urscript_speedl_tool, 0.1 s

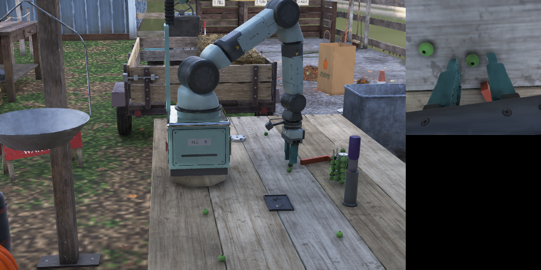R 331 662 1914, 0 100 0, -21 0 98, 36. Camera 694, 0 28 96, 100 0 0

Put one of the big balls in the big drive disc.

speedl(in_tool([-0.007, 0.000, 0.046, 0.00, 0.00, 0.00]), a=5)
rq_move(157)
